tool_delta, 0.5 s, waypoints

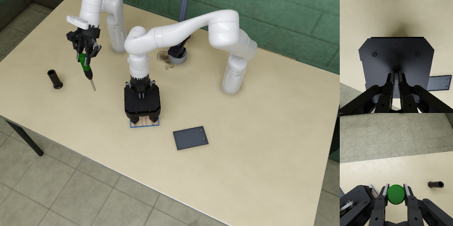R -336 880 790, -28 85 -46, -85 1 53, 31. L -120 1058 745, -2 100 -3, 99 3 10, 7. Camera 1987, 0 85 52, 100 -1 0

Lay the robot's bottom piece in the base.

R500500499499500500469 L501500513500500500493
